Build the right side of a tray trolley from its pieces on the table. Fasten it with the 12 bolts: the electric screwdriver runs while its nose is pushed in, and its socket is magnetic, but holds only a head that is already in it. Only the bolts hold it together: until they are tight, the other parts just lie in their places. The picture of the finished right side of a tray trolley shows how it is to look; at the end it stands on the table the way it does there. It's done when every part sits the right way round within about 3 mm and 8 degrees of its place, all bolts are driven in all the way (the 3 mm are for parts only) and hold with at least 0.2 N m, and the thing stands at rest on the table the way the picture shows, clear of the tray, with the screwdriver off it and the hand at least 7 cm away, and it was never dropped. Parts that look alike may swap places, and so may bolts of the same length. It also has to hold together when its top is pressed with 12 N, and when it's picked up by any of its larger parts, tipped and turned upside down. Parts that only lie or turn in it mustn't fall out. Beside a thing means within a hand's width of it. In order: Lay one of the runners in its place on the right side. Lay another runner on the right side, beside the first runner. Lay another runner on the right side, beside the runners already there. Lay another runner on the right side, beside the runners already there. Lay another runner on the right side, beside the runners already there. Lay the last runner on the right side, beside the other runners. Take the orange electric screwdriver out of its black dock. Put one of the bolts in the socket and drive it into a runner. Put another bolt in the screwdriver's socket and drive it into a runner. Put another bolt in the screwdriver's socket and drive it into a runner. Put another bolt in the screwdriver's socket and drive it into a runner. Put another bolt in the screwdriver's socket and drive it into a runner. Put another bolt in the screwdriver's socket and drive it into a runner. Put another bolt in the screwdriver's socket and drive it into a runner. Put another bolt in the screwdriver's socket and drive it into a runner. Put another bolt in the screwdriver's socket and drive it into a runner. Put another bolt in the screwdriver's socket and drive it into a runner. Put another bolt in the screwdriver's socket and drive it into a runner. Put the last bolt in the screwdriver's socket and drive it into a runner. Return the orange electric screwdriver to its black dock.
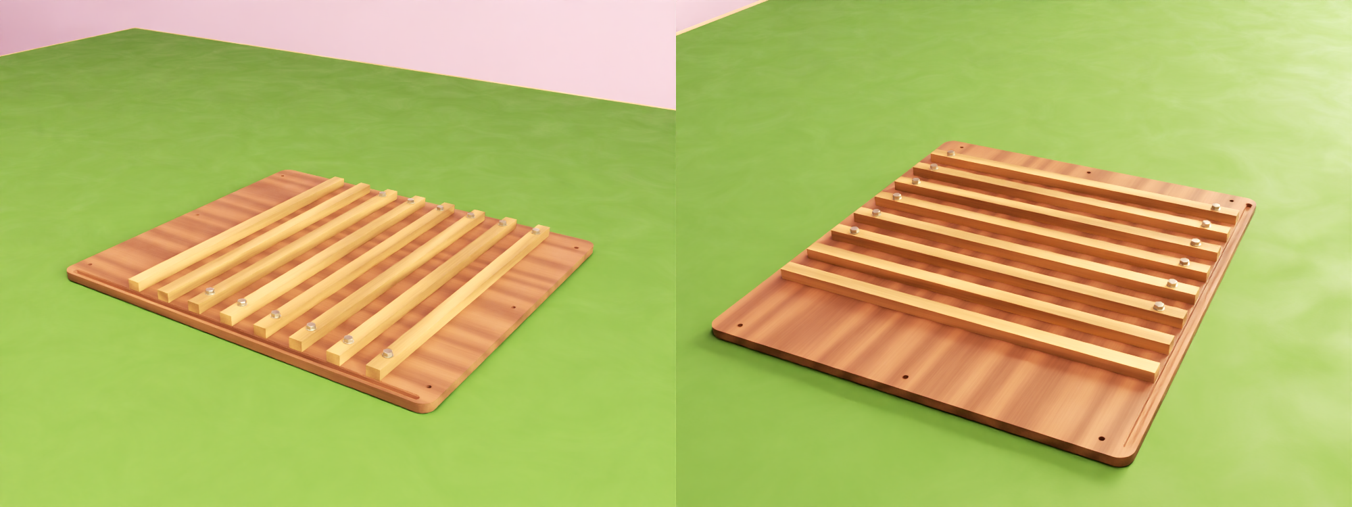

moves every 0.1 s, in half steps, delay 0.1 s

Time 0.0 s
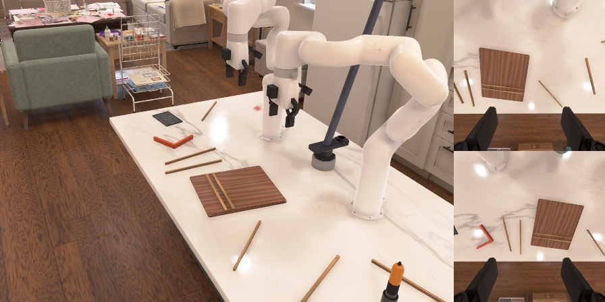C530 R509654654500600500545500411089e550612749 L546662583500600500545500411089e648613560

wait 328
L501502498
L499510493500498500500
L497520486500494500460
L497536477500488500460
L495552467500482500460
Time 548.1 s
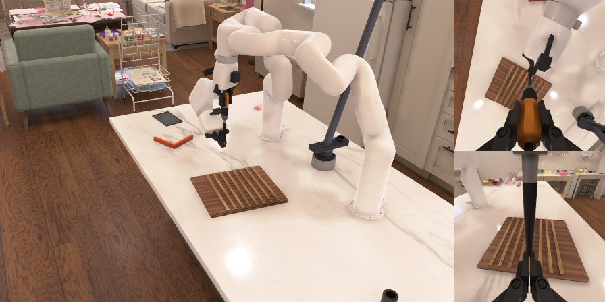C530 R498718647542537417411500454002e534612719 L499671644498600500557501582027e592620592

L500500500500492500500
L500500500500546500500
L500500500500586500500
L498500499500606500500
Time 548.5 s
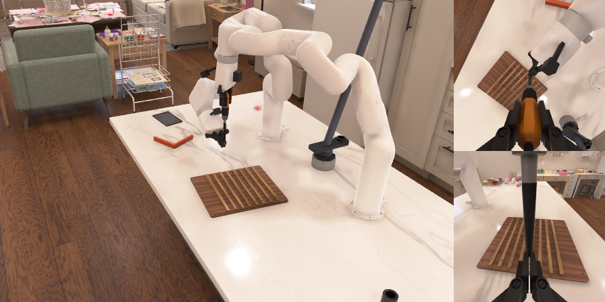C530 R498718647542537417411500455002e534612719 L499671644497600500559502581027e593620591

L498500499500612500500
L500500500498614499500
L500502500500608500500
L501502498500598500500
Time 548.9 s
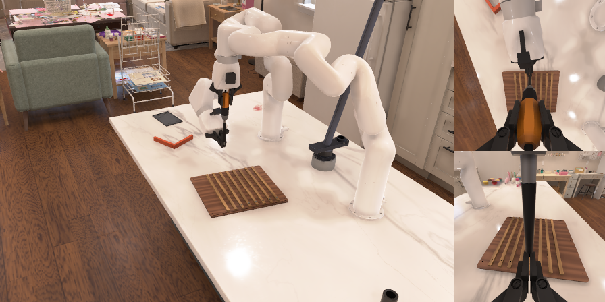C530 R498718647542537417411500455002e534612719 L499671644499600501599501511027e591621589

L499500497500560500500
L500500500500512500500
L498500499500464500500
L499500502497428501500
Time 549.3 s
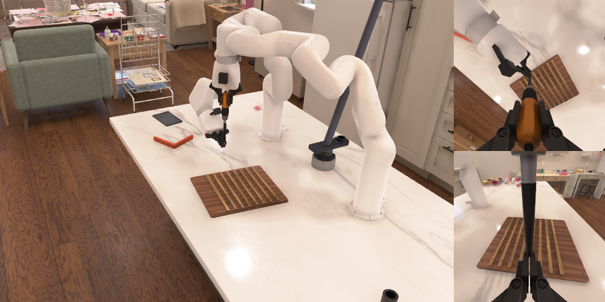C530 R498718647542537417411500455002e534612719 L499671644500600503598501481027e590621589

L499500502497412501500
L500500500499416502500
L499502497502442501500
L500504500500476500500
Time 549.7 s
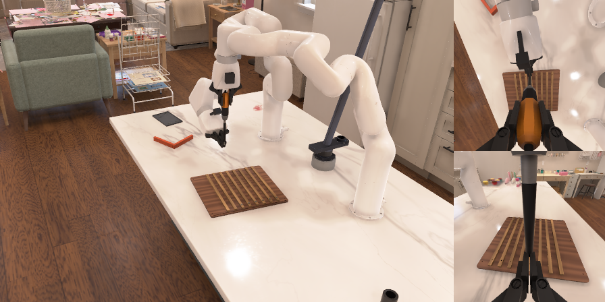C530 R498718647542537417411500455002e534612719 L499671644498600501592501540027e592621590

hold
L500500500
hold
hold
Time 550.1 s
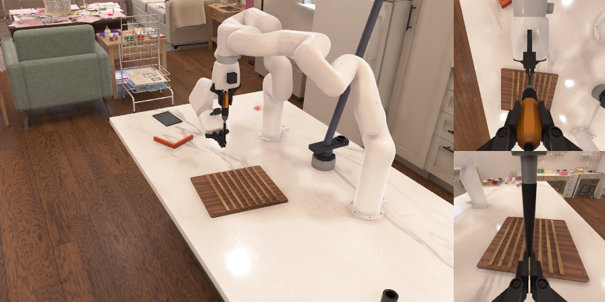C530 R498718647542537417411500455002e534612719 L499671644498600501589501545027e592621591

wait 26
R500500500500500500514
R500500500500500500505
hold
hold
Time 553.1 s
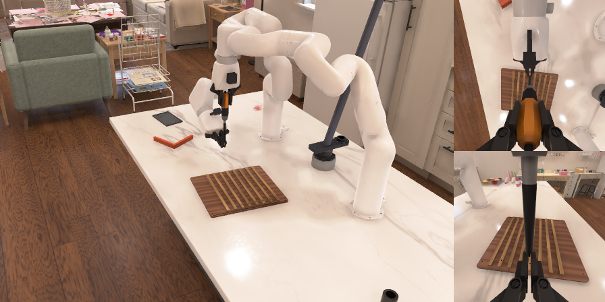C530 R498718647542537417411500455009e534612719 L499672644498600501589501545027e592621591

R499500502
hold
R498500506
R493502517 L500496500500498500500
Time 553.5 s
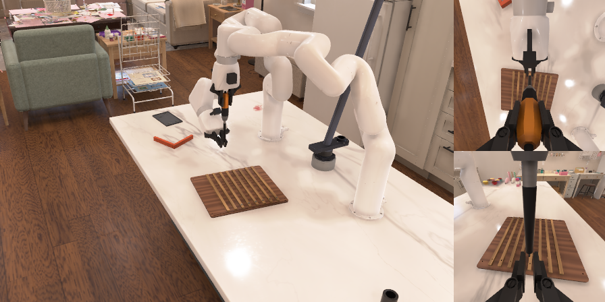C530 R498718647542537417411500455011e534612719 L499672644498600501589501545027e592621590

R484502532
R473502552 L500494500
R464500567 L500492500
R457502579505500498500 L500494496
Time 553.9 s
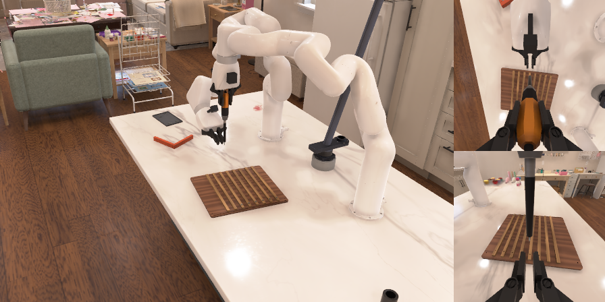C530 R493718656542537417411500455011e533612721 L499671644498600501589501546027e592621591

R453502582512502497500 L498502490
R453502582520504494500 L494516478
R451504579526504490500 L492530468
R450504576531506489500 L493544462
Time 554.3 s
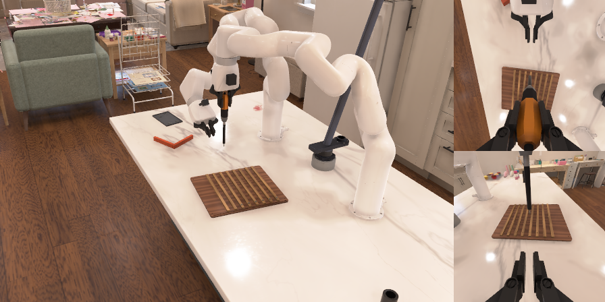C530 R484719673541544420410508458011e530613724 L498673641498600501589501546027e592620590

R454504576533508488500 L493556462
R454504576534512491500 L493560466
R452506575534512491500 L493558475
R450504574534512491500 L496550489
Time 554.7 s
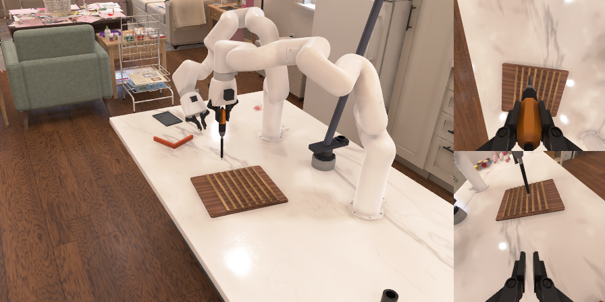C530 R474720690540559430408524469011e529613726 L497685633499600501589501546027e594619587

R450504576536512492500 L497542497
R450504574535514494500 L500528500
R451504573534516493500 L502516501
R450502576534516493500 L502506501
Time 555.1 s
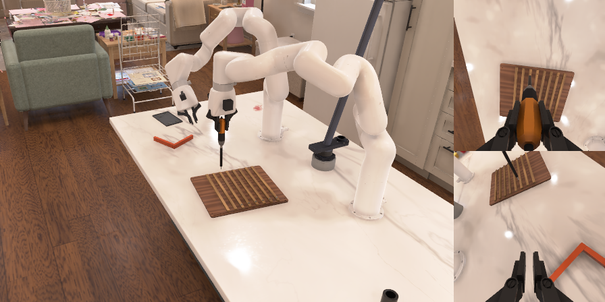C530 R463721706537573443408536486011e527614727 L496693633498600501589501546027e593619586

R450502576535516495500
R450502574534518497500
R453504573534518497500
R455504574534518497500
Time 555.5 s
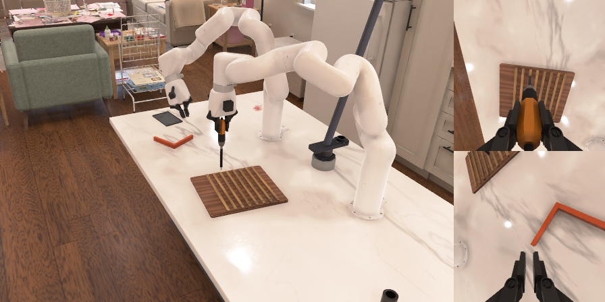C530 R452721723534584458409540508011e522616727 L496694633498600501589501545027e593619586

R453502573533518499500
R450504576534520502500
R450504576532520501500
R451504573532520503500
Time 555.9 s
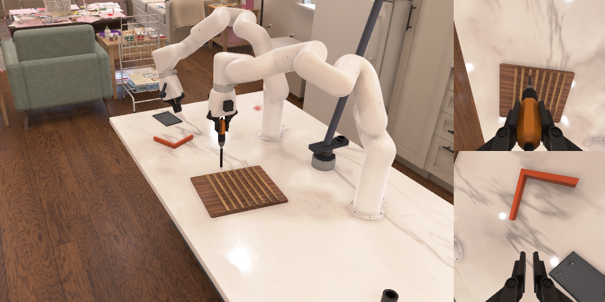C530 R442722739529592475412536531011e517619727 L496694633498600501589501545027e593619586

R451504573533520505500
R449504572533520505500
R450506576531522505500e465526489
R452506575530522506500
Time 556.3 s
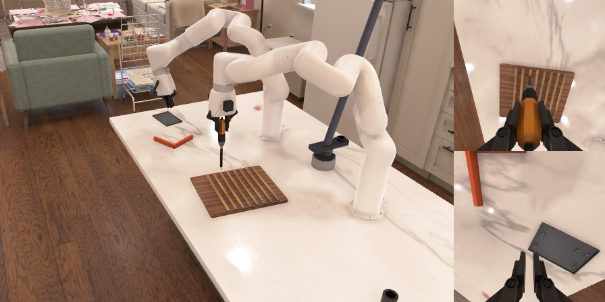C530 R431723755524597493418524551011e511623727 L496694633498600501589501545027e593619586

R456508570529520508500
R459514560526518509500
R466524553523516508500
R475526537515510506500
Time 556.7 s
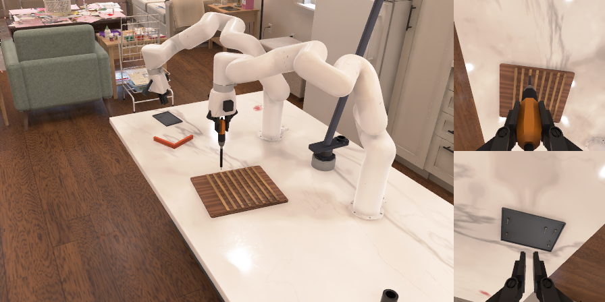C530 R422725770520598509426508566011e504629726 L496694633498600501589501545027e593619586

R485528524509506504500
R492524514
R496520505504500502500
R500512500502500501500
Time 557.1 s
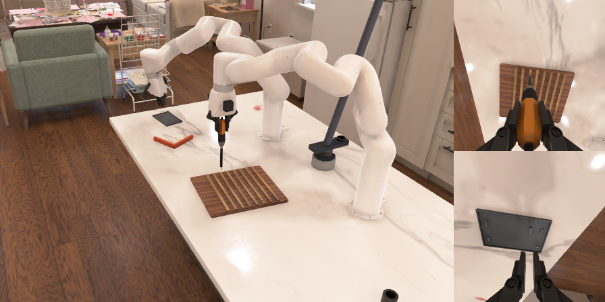C530 R419731774518597515429503570011e500634726 L496694633498600501589501545027e593619586

hold
hold
hold
hold
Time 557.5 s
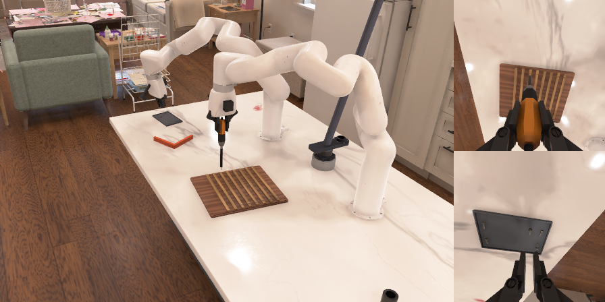C530 R419732774518597515429502570011e500634725 L496694633498600501589501545027e593619586

hold
hold
hold
hold
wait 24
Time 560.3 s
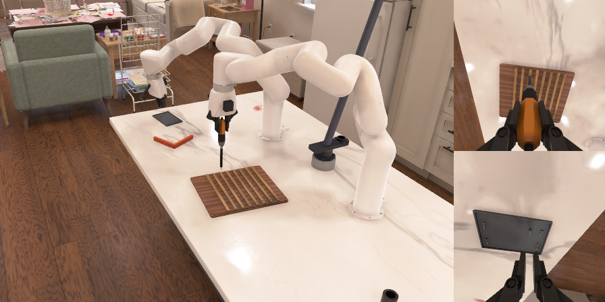C530 R419732774518597515429502570011e500634725 L496694633498600501589501545027e593619586

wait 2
R500502500500500500503 L500500500
R502510501 L500504500
R502522501500502500500 L499508502
R502538501500506500495 L499514502
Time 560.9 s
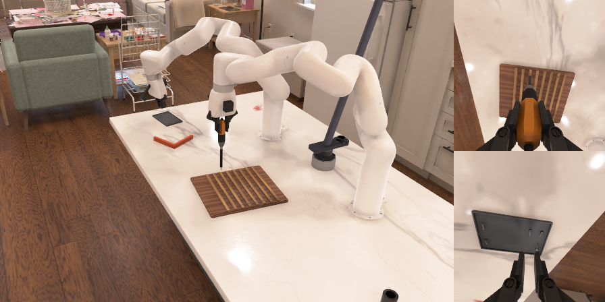C530 R419733774518597515429502570014e500634725 L496695633498600501589501545027e593619586

R500544500500506500500 L499518502
R503544499500504500500 L499518502
R501532498 L500512500
R498524499500502500500 L500508500
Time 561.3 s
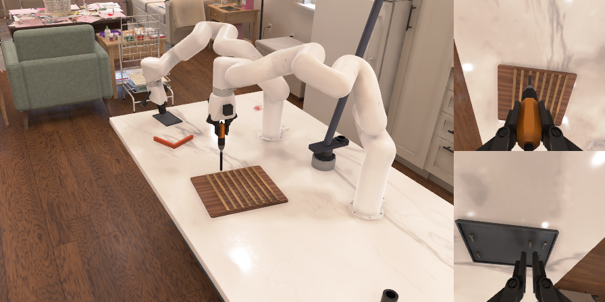C530 R419742774518597514431502573009e497637726 L496698633499600501589501545027e592620586

R497518501 L500508500
R497510501
R500506500 L502504501
hold
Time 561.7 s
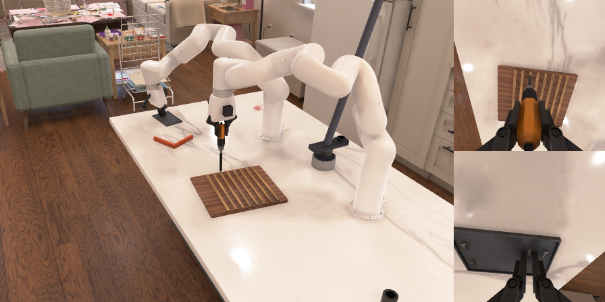C530 R419745774519597514432502573009e495639726 L496699633498600501589501545027e592620586

hold
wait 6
L503500499
L503496499
hold
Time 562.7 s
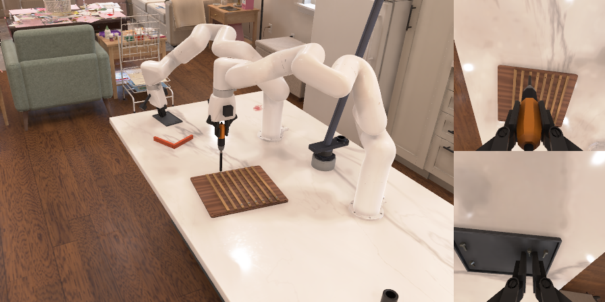C530 R419745774518597514432502573009e495639726 L497699633498600501589501545027e592620586

hold
L497498501
L499502502
L500504500
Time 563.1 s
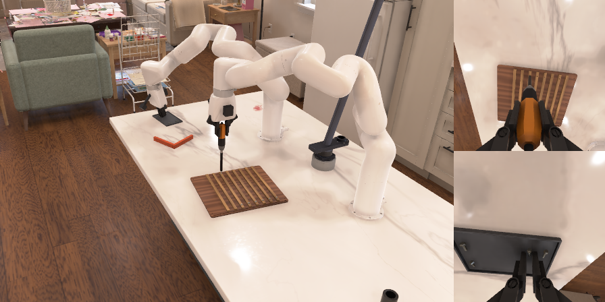C530 R419745774518597514432502573009e495639726 L496699633498600501589501545027e592620586

L500504500
hold
hold
hold
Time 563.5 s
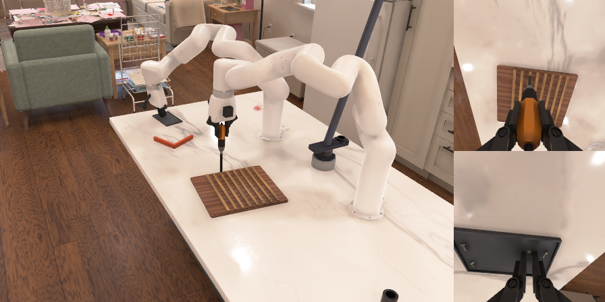C530 R419745774518597514432502573009e495639726 L496700633498600501589501545027e592620586

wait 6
R500502500500500500491
L500502500
L501508498
L503510499
L503508499
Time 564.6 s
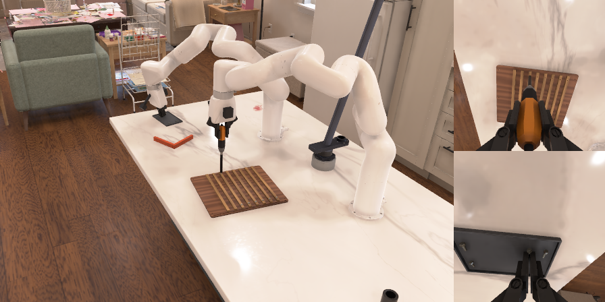C530 R419745774518597514432502573002e495639726 L497701633498600501589501545027e592620586

L505510498
L505514498
L505518498
L505518498
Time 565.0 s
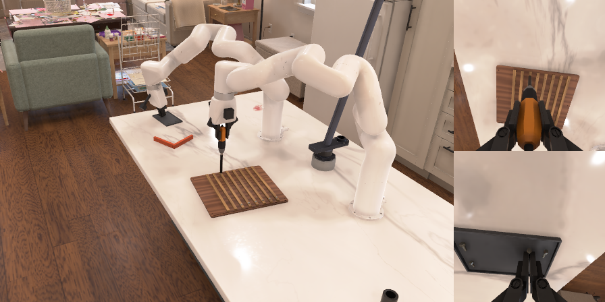C530 R419745774518597514432502573002e495639726 L497702633497600501589502545027e593619586

hold
hold
L505514498
L505516498
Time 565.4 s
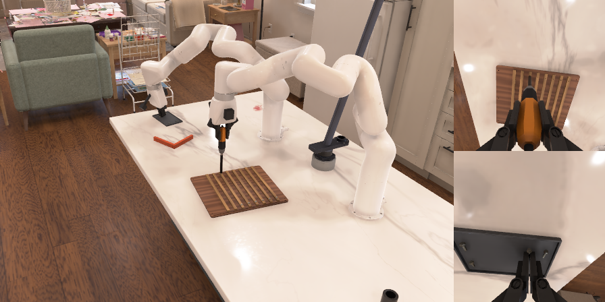C530 R419745774518597514432502573002e495639726 L497702633497600501589502545027e593619586

hold
hold
hold
hold
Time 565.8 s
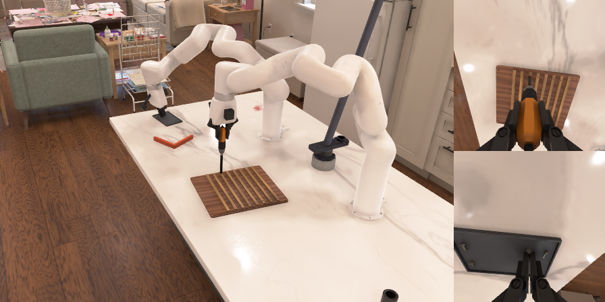C530 R419745774518597514432502573002e495639726 L497702633497600501589502545027e593619586

hold
hold
hold
hold
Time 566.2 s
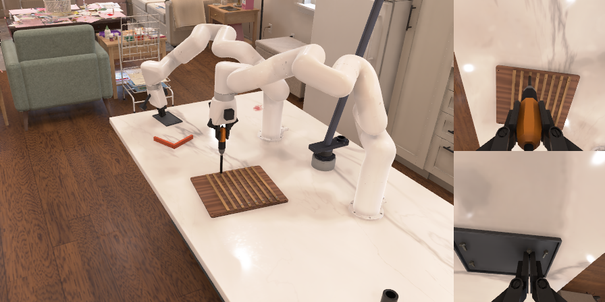C530 R419745774518597514432502573002e495639726 L497702633497600501589502545027e593619586

R500496500
R500488500 L505518498
R500470500
R499452502 L505518498
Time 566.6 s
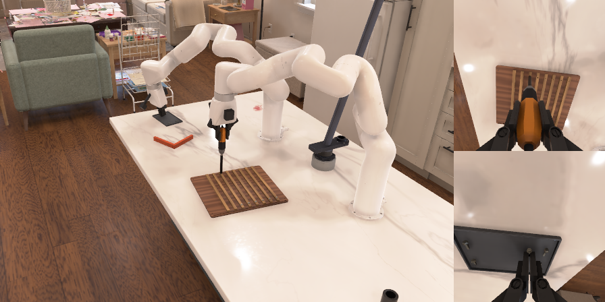C530 R419744774518597514432502573002e496639726 L497703633497600501589502545027e593619586

R501440498
R501434494498498499500
R506440481493494497500
R519456471487490494500
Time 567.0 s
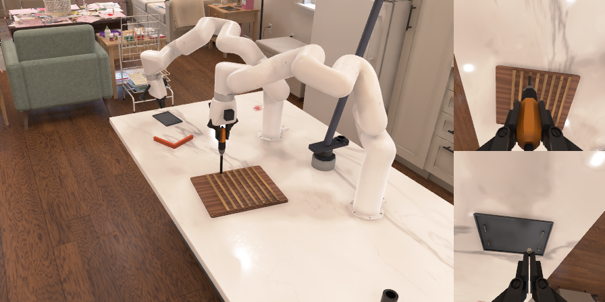C530 R419731773518597514431503572002e500634726 L497703633497600501589502545027e593619586

R532474457482486492500
R536486446475482491500
R541492440471480492500
R545494437470480494500
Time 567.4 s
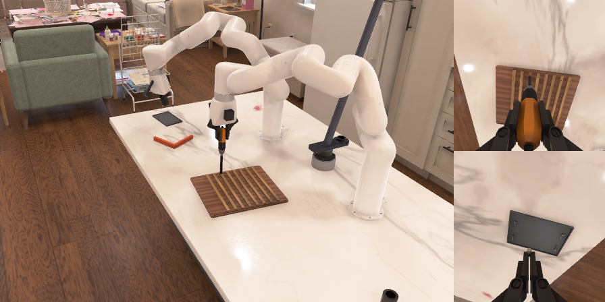C530 R427725762523597499422519560002e507627727 L497703633497600501589502545027e593619586

R545494437470480494500
R547498433470478494500 L505516498
R545500432469478495500
R542496433468480497500
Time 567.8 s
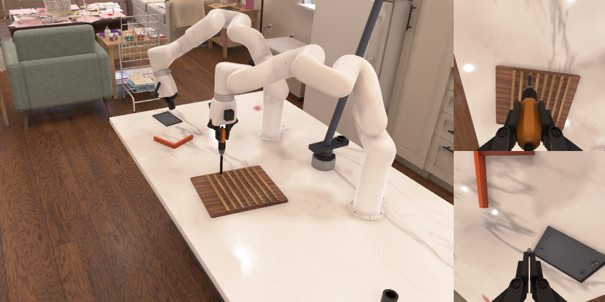C530 R436724749527595484416531544002e511623728 L497703633497600501589502545027e593619586

R543496436468480499500 L505516498
R543492436468480499500
R543492436470482500500 L504516500
R546492435467482501500 L506516501
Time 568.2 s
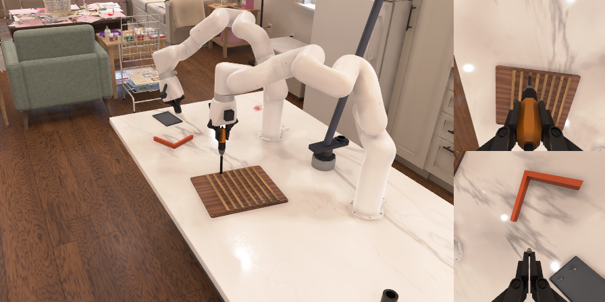C530 R446723733532588465411540520002e517619729 L497703633497600501589502546027e592620586

R545492432469480502500
R547494433469482502500 L505516498
R543496431468482504500 L505516498
R539498436467484505500
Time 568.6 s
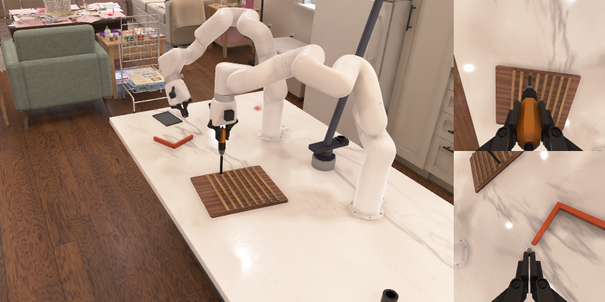C530 R455722720536580452409541500002e521617729 L497703633497600501589502545027e593619586

R541498431467484505500
R545496432467486505500 L505516498
R547494433466486507500
R544492438466486509500
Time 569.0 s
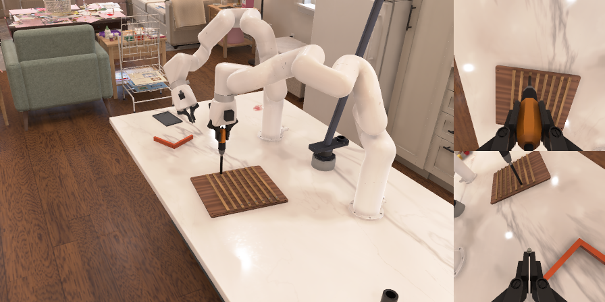C530 R465721704539567437408532478002e525615729 L497704633497600501589502546027e593620586

R545492437466486509500
R545494437466488509500
R547494433466490509500
R547496431466490509500
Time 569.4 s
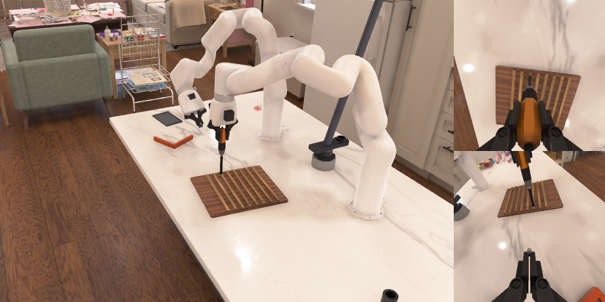C530 R474719692541554427409520464002e526615728 L497704633497600501589502546027e593620586

R541494435468492512500
R536496442472494510500
R525496458477496508500
R518498473485496504500
